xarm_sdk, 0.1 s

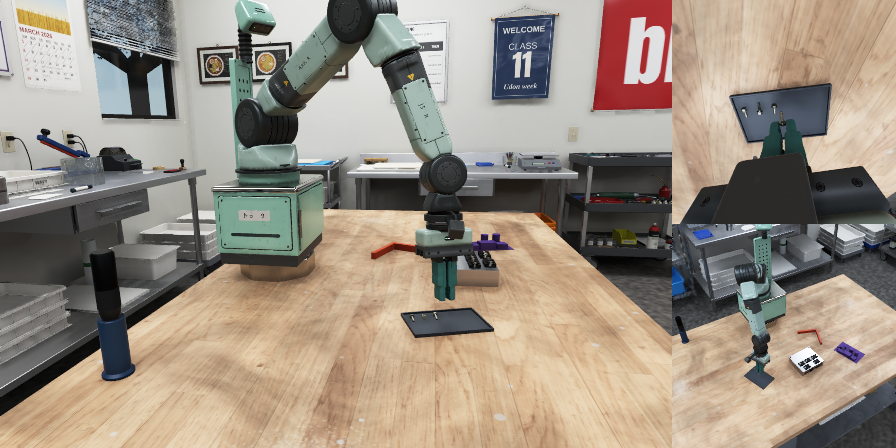R 421 -251 58, 5 -11 -99, 92 40 0, 8. Camera 391 -1065 372, -21 95 -22, 98 21 -2
arm.set_servo_cartesian([421.1, -250.6, 57.6, -180.0, 6.8, 113.4])
arm.set_gripper_position(75)

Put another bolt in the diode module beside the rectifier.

arm.set_servo_cartesian([437.2, -197.1, 68.2, -180.2, 6.5, 110.3])
arm.set_gripper_position(2)
